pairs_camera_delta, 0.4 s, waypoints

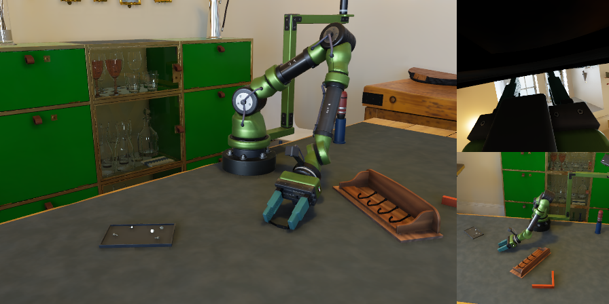R 116 149 979, -51 66 -56, 81 16 -56, 53. Camera 443, 0 -96 -29

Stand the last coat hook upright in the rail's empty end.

position x=+4 y=-9 z=-1 rotation rx=+1.5 ry=+1.7 rz=-0.5 grip=-5
